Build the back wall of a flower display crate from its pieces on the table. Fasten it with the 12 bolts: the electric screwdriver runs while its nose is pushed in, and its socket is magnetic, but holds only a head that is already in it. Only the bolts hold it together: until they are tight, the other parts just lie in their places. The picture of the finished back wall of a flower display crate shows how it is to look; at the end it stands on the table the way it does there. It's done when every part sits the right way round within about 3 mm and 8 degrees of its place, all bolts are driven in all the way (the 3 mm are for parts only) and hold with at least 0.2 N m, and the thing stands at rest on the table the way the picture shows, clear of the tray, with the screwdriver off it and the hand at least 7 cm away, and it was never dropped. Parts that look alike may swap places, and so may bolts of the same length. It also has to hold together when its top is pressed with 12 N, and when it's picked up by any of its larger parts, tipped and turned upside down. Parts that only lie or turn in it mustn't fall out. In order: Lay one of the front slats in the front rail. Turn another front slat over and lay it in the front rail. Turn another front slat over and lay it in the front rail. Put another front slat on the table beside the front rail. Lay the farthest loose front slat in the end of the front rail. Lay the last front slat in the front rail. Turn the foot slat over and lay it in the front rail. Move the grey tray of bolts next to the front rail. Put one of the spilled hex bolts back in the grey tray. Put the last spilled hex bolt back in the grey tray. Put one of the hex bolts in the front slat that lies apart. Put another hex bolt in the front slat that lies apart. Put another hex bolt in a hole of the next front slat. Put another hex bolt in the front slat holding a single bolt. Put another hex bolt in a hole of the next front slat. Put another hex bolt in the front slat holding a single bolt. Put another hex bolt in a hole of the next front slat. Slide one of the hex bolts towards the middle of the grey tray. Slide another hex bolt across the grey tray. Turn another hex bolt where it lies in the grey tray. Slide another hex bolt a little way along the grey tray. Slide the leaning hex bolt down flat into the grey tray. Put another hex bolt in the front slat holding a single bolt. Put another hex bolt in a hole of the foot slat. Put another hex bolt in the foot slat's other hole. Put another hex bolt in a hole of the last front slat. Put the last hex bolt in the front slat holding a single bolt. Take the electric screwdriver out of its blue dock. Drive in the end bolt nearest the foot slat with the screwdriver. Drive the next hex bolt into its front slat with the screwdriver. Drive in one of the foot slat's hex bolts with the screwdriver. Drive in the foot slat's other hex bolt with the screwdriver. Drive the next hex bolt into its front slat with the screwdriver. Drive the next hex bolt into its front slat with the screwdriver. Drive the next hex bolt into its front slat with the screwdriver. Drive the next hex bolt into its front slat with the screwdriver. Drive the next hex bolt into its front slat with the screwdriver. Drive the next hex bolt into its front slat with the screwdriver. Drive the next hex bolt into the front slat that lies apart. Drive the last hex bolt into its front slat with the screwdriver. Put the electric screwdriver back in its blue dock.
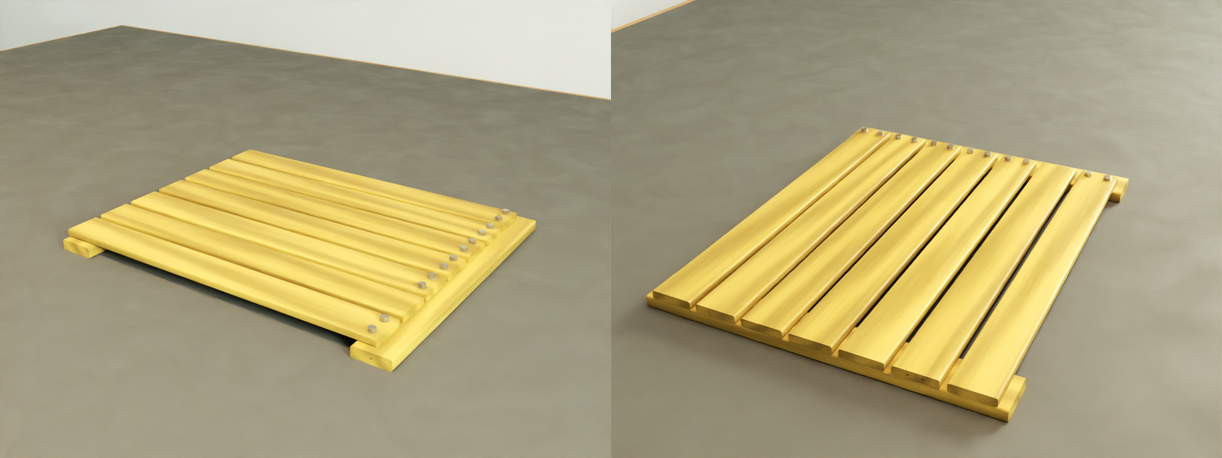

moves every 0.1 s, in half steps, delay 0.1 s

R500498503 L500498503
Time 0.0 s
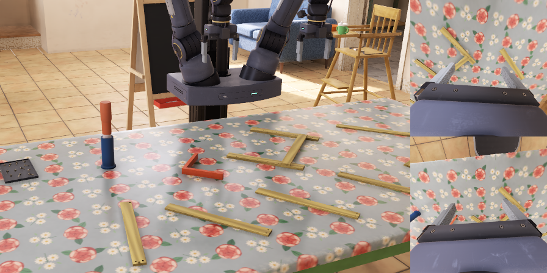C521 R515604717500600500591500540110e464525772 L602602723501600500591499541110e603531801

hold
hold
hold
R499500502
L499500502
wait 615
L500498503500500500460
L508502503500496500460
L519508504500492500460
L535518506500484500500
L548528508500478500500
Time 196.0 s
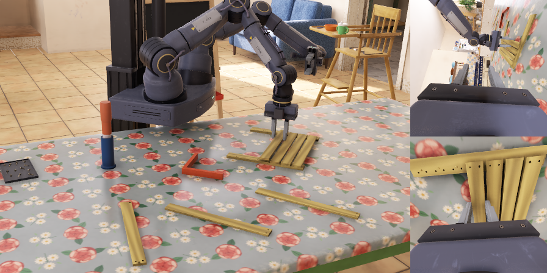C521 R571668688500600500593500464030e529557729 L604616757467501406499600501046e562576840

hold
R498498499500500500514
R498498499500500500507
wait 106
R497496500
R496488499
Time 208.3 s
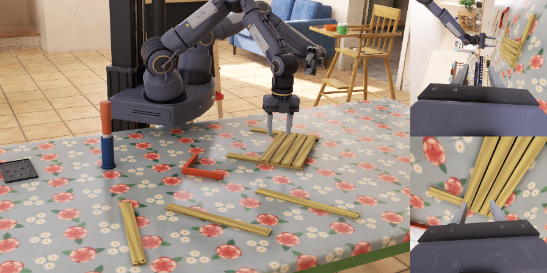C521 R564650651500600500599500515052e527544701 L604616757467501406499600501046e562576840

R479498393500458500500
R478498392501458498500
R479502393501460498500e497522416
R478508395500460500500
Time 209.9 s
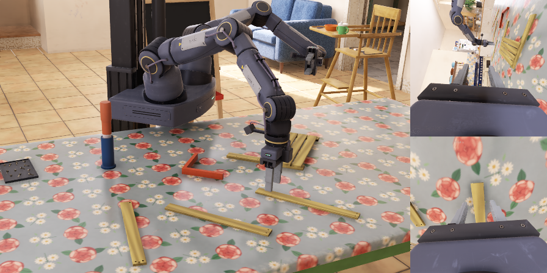C521 R551665585499600500549500587052e522569647 L604616757467501406499600501046e562576840

hold
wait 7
R499502502501500498490
R497506500
R496512502
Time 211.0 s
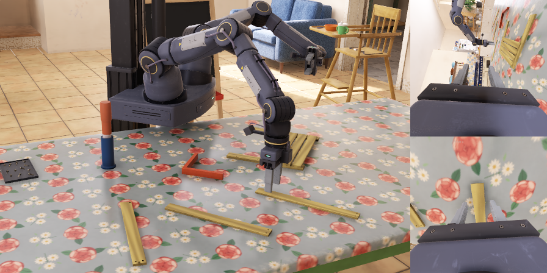C521 R551666585500600500549500587052e522569647 L604616757467501406499600501046e562577840

R496516502
R495518504
R496516502
R499512502
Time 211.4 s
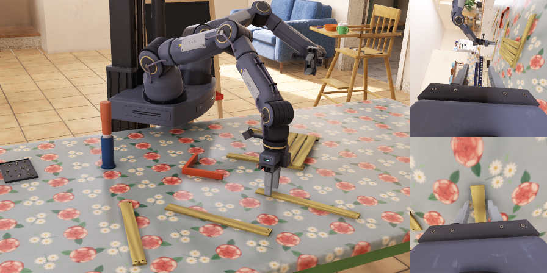C521 R551669585500600500549500587042e522571646 L604616757467501406499600501046e562577840

R499508502
R497504500
hold
hold
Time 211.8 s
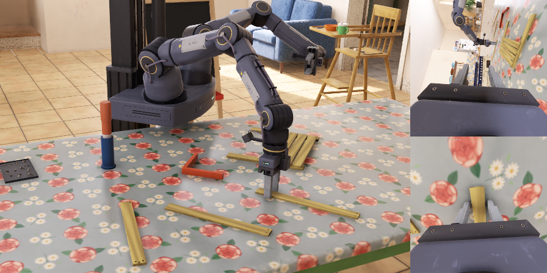C521 R551672585500600500549500587042e523572646 L604616757467501406499600501046e562576840

hold
hold
hold
hold
R499498502500500500479
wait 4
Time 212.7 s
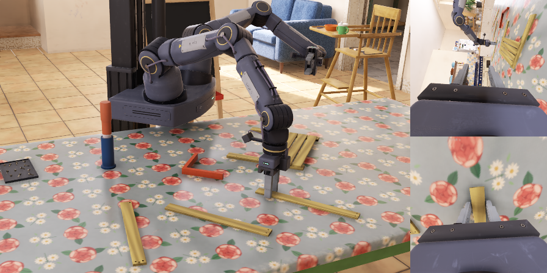C521 R551672585500600500549500587031e523572646 L604616757467501406499600501046e562577840

hold
R497494500
R497484500
R498468499
R501454498
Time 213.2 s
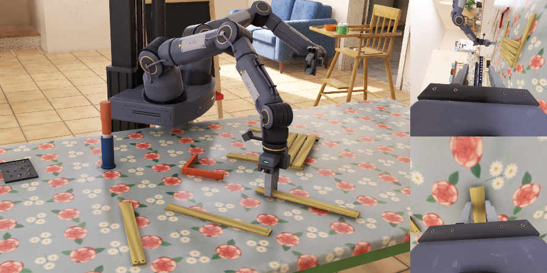C521 R550670585500600501549500587030e522571646 L604616757467501406499600501046e562577840

R501450498
R500458500
R498472499
hold
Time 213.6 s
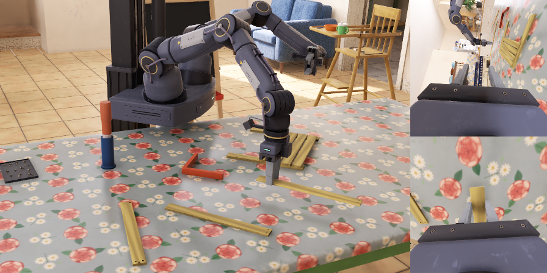C521 R551661585500600500549500587030e521566647 L604616757467501406499600501046e562576840

hold
hold
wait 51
R497496500
R496490499
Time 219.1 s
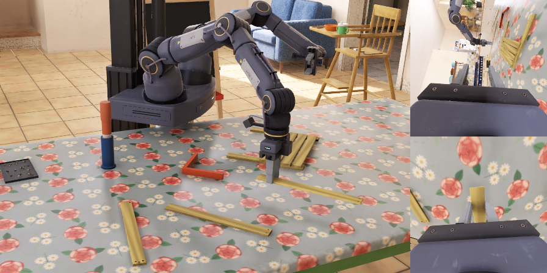C521 R551660585500600500549500587030e521565647 L604616757467501406499600501046e562577840

R490482503
R481474509e499476512
R466466512
R448462517
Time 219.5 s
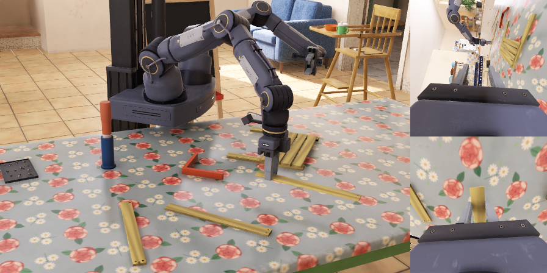C521 R549657585500600500549500587030e520562649 L604616757467501406499600501046e562576840

R429464520
R411466524
R399472526e458440516
R392476525
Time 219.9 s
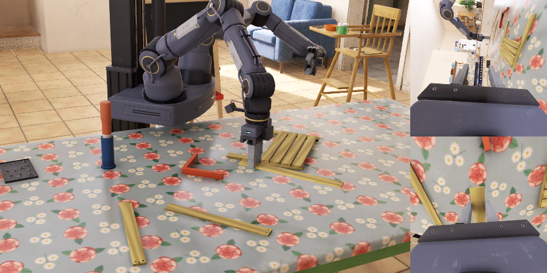C521 R535650589500600500549500587030e514549652 L604616757467501406499600501046e562576840

R392484525
R390494528500500500500
R390502531e452462502
R397508529
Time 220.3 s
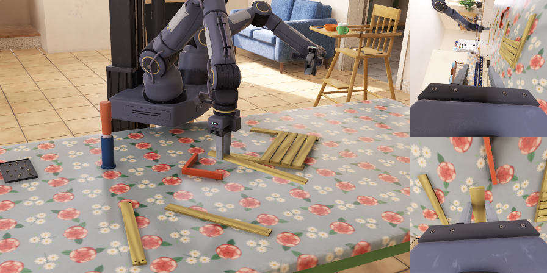C521 R513647595501600500549499587030e503537654 L604616757467501406499600501046e562576840

R395512528
R395518528
R402522529
R405530527e463498480
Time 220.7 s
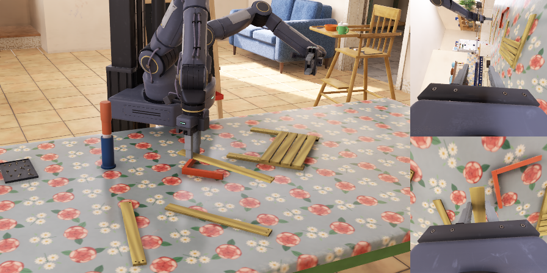C521 R491649601501600500549499587030e492532653 L604616757467501406499600501046e562576840

R408536524
R415538522
R421540519
R438540517
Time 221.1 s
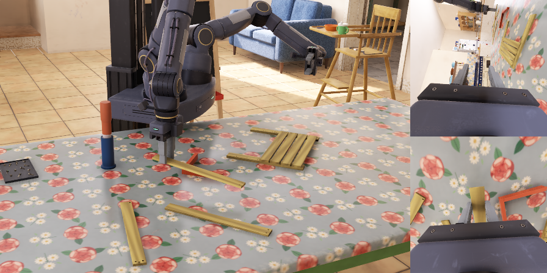C521 R472657606500600500549499587030e484533647 L604616757467501406499600501046e562577840

R457538511
R475534507
R488530503
R495524504
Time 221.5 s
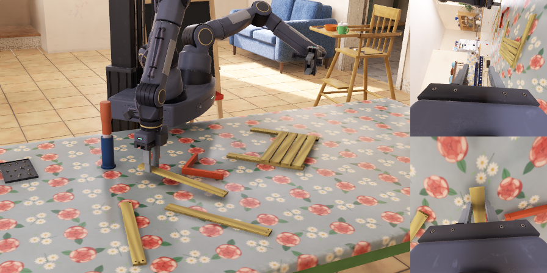C521 R463665608500600501549499587030e479537641 L604616757467501406499600501046e562577840

R499518502
R499512502
R499508502
hold
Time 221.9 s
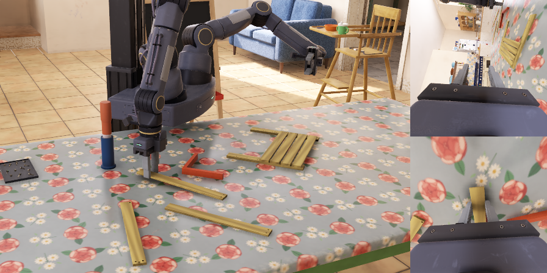C521 R462669609501600500549499587030e478539638 L604616757467501406499600501046e562577840

hold
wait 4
R497502500
R496504502
R496506502
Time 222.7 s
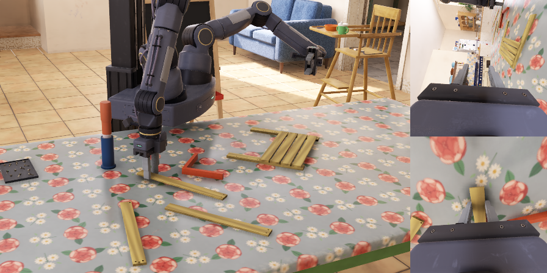C521 R462670609501600500549500587030e477540637 L604616757467501406499600501046e562577840

R498506503
R496506502
R496506502
R497506500
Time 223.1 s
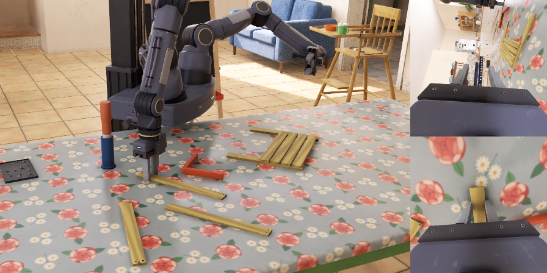C521 R462671609501600500549499587030e477541636 L604616757467501406499600501046e562576840

R499498502
hold
hold
R498500499
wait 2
